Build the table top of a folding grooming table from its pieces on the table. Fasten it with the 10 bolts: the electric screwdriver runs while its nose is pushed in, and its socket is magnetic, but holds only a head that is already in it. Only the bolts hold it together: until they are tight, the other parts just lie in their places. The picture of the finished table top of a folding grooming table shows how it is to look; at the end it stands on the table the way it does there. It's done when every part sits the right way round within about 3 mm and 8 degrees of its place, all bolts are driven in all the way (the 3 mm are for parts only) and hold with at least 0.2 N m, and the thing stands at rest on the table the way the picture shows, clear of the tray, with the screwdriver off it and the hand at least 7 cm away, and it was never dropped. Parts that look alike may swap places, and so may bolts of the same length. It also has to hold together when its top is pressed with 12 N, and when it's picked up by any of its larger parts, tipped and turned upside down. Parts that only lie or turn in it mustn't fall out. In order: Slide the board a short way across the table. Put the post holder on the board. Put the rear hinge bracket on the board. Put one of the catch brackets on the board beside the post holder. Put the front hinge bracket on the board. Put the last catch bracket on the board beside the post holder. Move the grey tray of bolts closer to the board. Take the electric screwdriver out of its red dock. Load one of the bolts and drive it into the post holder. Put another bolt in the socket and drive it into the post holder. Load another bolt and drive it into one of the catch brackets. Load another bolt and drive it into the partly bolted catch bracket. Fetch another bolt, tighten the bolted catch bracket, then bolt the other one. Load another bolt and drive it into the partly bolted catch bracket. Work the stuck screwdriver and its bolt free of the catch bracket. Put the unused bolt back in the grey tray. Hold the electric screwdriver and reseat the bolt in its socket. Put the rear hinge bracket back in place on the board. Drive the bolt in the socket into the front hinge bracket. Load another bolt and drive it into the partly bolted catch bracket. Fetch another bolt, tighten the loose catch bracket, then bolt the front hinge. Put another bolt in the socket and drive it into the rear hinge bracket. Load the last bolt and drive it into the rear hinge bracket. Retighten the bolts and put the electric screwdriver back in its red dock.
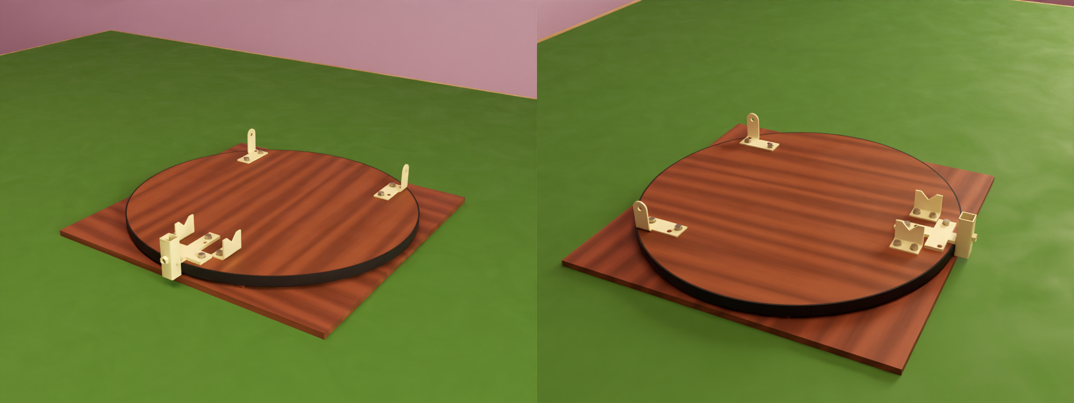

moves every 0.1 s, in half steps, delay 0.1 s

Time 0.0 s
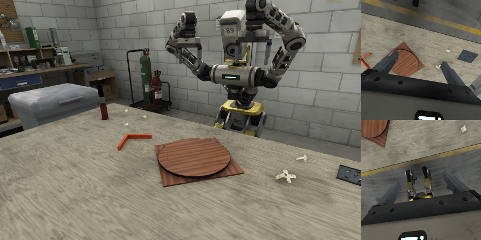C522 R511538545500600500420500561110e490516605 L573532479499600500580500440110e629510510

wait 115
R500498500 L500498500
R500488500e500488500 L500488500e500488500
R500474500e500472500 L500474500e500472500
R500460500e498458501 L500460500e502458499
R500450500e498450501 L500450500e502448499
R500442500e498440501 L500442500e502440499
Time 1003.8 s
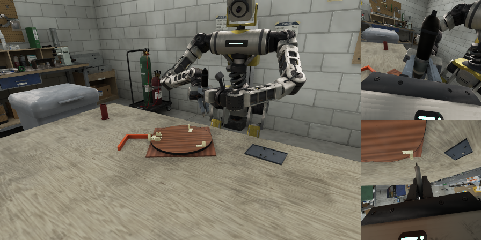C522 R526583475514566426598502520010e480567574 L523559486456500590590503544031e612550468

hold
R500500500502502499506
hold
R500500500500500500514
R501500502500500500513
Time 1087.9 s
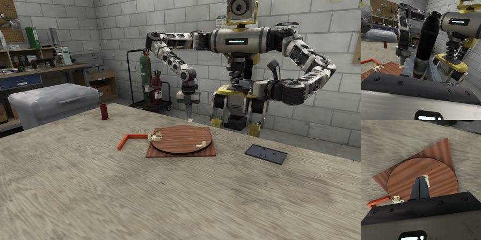C522 R508600506499600500597501476000e466508552 L561546460456500590590503544030e635539462

hold
hold
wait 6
R500500500500502500500
R503498500500510500500
R508498501500522500500
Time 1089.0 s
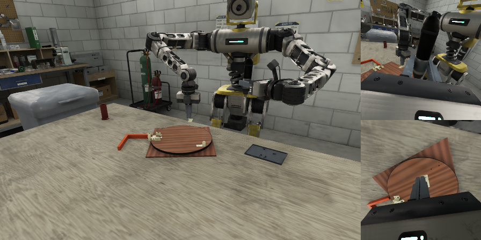C522 R508600506499600501597501474000e466509552 L561546460456501590590503544030e635539462

R516496501500536500500
R520496500500548500500
R523496501500558500500
R523496501500562500500
R526496501501564502500
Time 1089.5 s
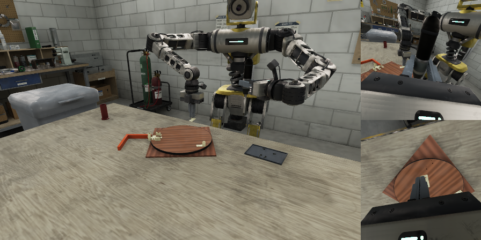C522 R512599506499600501578501438000e467510550 L561546460456501590590503544030e635539462

R527496503501564502500
R526496501500562500500
R523496501500562500500
R523498501500562500500
R523502501498558501500e509504486
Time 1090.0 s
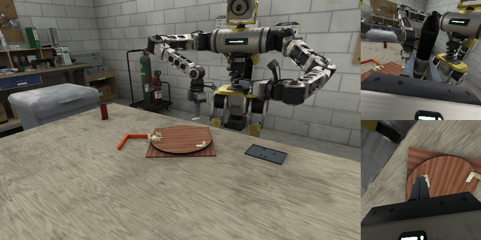C522 R519598507500600502531502405000e468512547 L560546460456501590590503544030e635539462

R518510501498548501500
R514518502500534500500
R508528504502520499500
R504530502500510500500
R500524500
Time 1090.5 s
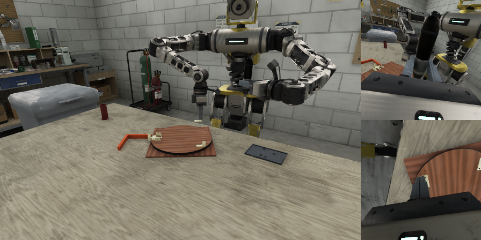C522 R523603507500600502498502400000e470515544 L561546460456501590590503544030e635539462

R500514500
R500506500
hold
hold
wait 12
R500502500
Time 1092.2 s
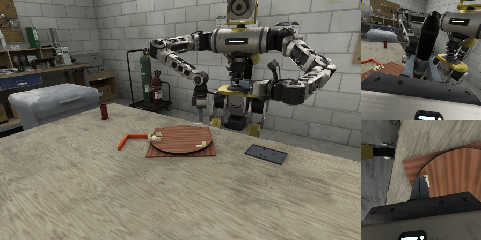C522 R523605507500600502498502400000e471518544 L561546460456501590590503544030e635539462

R500506500
R502514499
R502522499501500502500
R500526500
R500526500
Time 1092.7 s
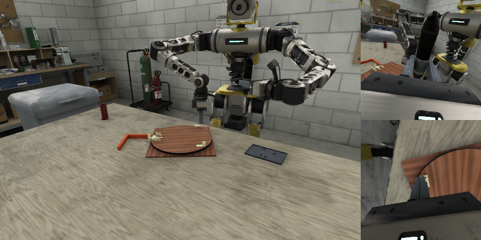C522 R523609507499600502498502400000e472520543 L561546460456501590590503544030e635539462

R500522500
R500516500
R500510500
R500508500
R500506500
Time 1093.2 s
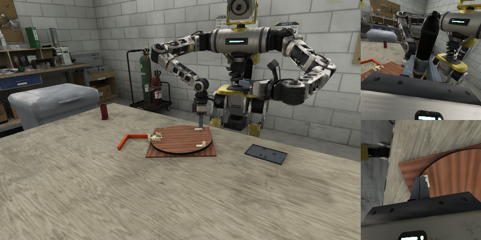C522 R523614507499600502498502400000e473523542 L561546460456501590590503544030e635539462

hold
R498506501
hold
hold
hold
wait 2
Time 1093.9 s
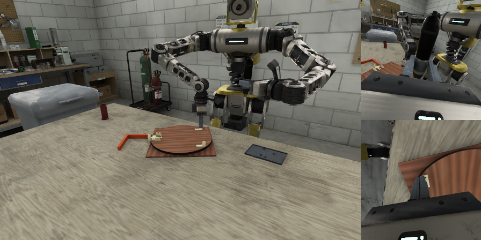C522 R523614507499600502498502400000e472523543 L561546460456501590590503544030e635539462

hold
hold
hold
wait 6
R500506500500500500514
R500504500500500500506
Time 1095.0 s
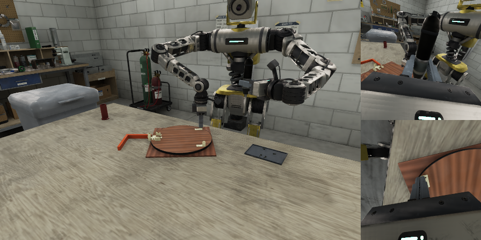C522 R523614507499600502498502400000e472523543 L561546460456501590590503544030e635539462

R500504500500500500504
hold
hold
hold
R500498500
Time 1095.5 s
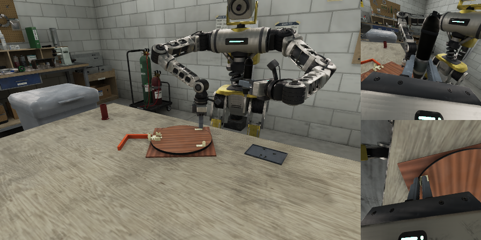C522 R523614507499600501497501400008e473524543 L561546460456501590590503544030e635539462

R500496500
R499492498e501488494
R500480500
R503466500
R500452500
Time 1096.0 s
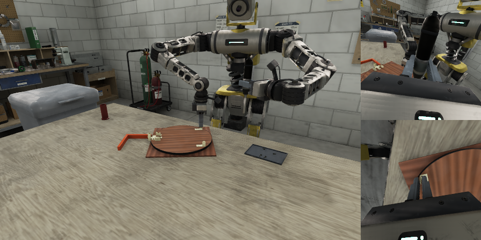C522 R523611507499600501498501400008e472521542 L561546460456500590590503544030e635540462

R497448500
R500456500
R500470500
R500486500
hold
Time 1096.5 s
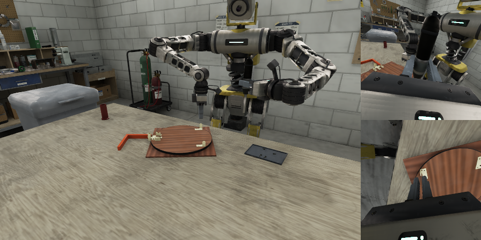C522 R523600507499600501497501400008e470515544 L561546460456501590590503544030e635540462

R500500500
hold
hold
hold
hold
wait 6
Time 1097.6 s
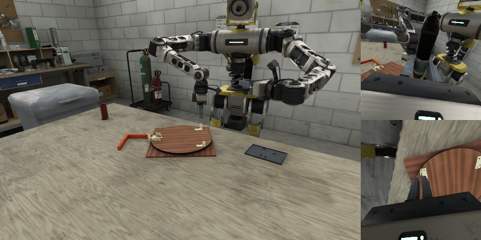C522 R523600507499600501497501400008e470515544 L561546460456500590590503544030e635540462

hold
hold
hold
hold
hold
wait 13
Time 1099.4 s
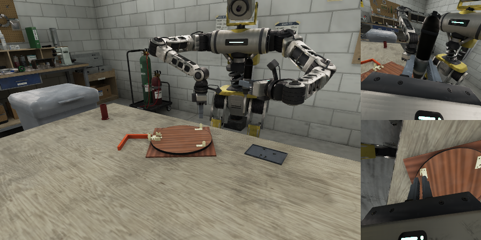C522 R523600507499600501497501400008e470515544 L561546460456501590590503544030e635540462

hold
hold
hold
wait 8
R500500500500500500503
R490500497
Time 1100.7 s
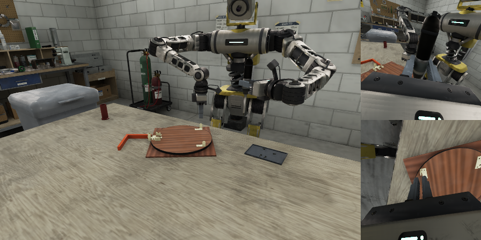C522 R523600507499600501497501400008e470515544 L561546460456501590590503544030e635540462

R477502492500500500504
R455502486
R436504480500500500504
R420504475
R410504472500500500504e482492530
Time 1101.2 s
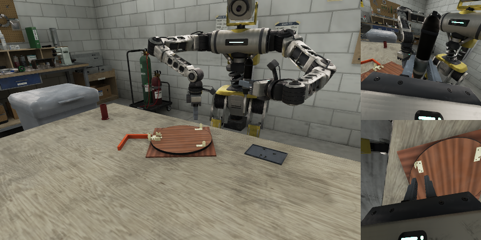C522 R514601504499600502497501400019e468515548 L561546460456500590590503544030e635540462

R404504471
R403504469
R405504468499500498500
R408506468
R413506469
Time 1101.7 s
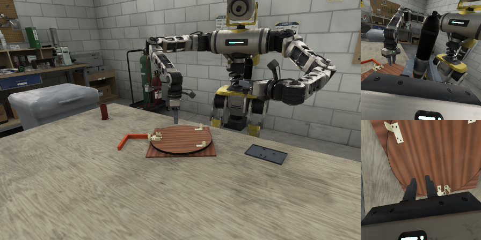C522 R489602496500600501497501400023e464515555 L561546460456501590590503544030e635540462

R420504472498500501506
R437500479
R458500486500500500496
R480500493
hold
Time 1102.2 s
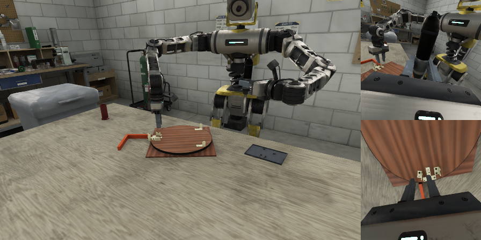C522 R470603489500600501497501400028e465517554 L560546460456501590590503544030e635540462

R500500500498500501500
hold
hold
hold
hold
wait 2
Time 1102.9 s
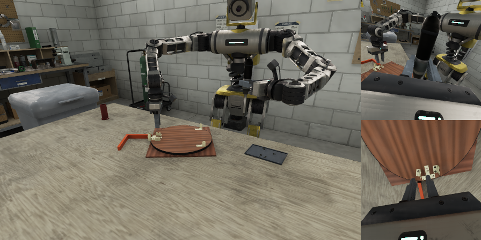C522 R469603489500600501497501400025e465518554 L561546460456500590590503544030e635540462

hold
hold
hold
hold
hold
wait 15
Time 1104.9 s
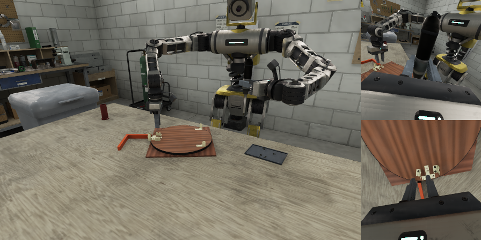C522 R469603489500600501497501400025e465518554 L561546460456501590590503544030e635540462

hold
hold
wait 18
R500504500
R500512500500500500503
R500522500
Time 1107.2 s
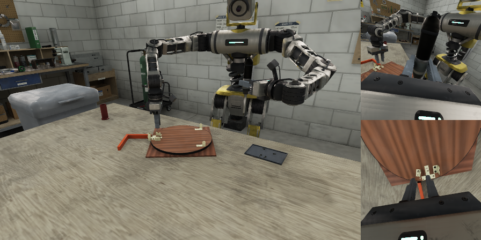C522 R469604489500600501497501400025e465518554 L561546460456501590590503544030e635540462

R502530499
R503532500500500500496
R500530500
R498524501
R500518500
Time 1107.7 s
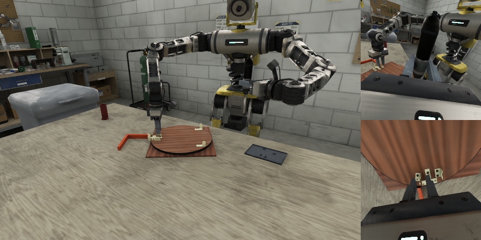C522 R469611489500600501497501400024e466522552 L561546460456501590590503544030e635540462

R500510500
R500506500
R500502500500500500503
hold
R500498500500500500489
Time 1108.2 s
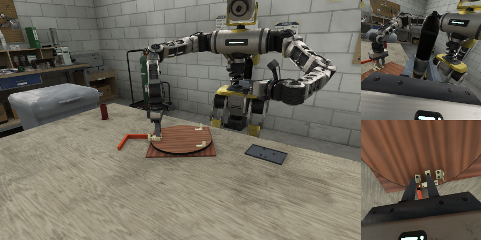C522 R469613489500600501497501400027e467523552 L561546460456501590590503544030e635540462

hold
hold
hold
R500500500500500500494
hold
